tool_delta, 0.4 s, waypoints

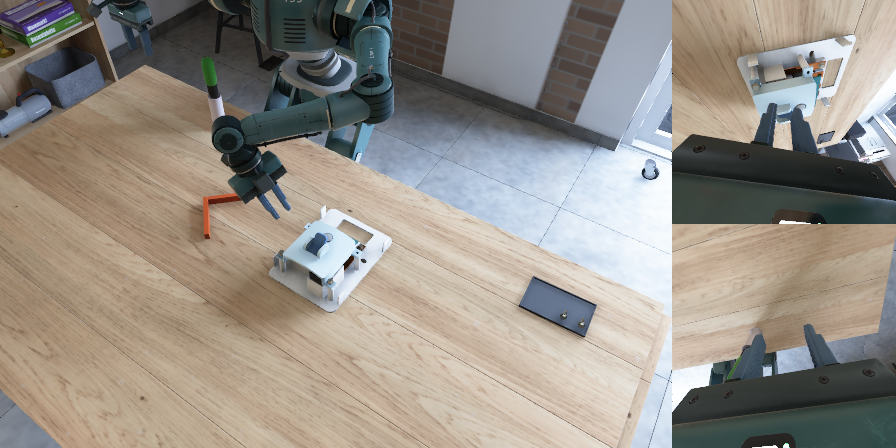R -523 760 1308, 1 100 0, -82 1 57, 53. L -122 857 806, 43 89 -12, 77 -29 57, 20. Base. Camera 1027, 0 75 66, 100 0 0

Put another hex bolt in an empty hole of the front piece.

R499500501500500500500 L511586465518514547500 B500500500
